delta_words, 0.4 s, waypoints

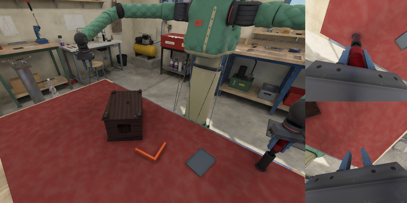R -490 392 1026, 0 100 0, -100 0 -8, 30. L 562 517 397, -1 100 0, -94 -1 35, 37. Base. Camera 1434, 1 56 83, 100 -1 0

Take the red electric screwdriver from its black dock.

R right 0 tipaway 0 L left 2 up 87 close 37 B500500500
